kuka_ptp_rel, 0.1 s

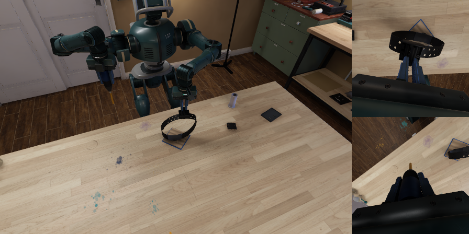R joints 133 62 -103 98 -66 112 -121, 398 -333 1135, 0 -1 -100, 34 94 -1, 38. L joints 98 4 -89 61 -84 95 41, 538 -6 978, 0 0 -100, -28 -96 0, 10. Torso joints 340. Base. Camera 1222 -319 1691, -64 25 -72, 36 93 0

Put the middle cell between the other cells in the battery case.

R: GRIP(27.7)
L: PTP_REL {A1 -0.19, A2 0.16, A3 -0.09, A4 0.13, A5 -0.11, A6 -0.18, A7 -0.05}
L: GRIP(8.0)
